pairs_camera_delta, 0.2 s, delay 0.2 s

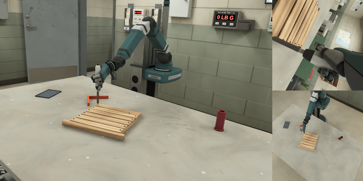R -256 -49 1265, -91 38 -14, 25 26 -93, 0, tips 65 96 79, 22 33 71, 5 34 60. Base. Camera 501, 6 -95 -29

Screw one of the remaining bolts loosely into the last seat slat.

position x=+0 y=+2 z=+1 rotation rx=+0.1 ry=-0.1 rz=-0.3 thumb thumb_x=-1 thumb_y=+0 thumb_z=+2 index index_x=+0 index_y=+2 index_z=-8 middle middle_x=+0 middle_y=+4 middle_z=-5 | base forward=+0 left=+0 turn_left=+0.0
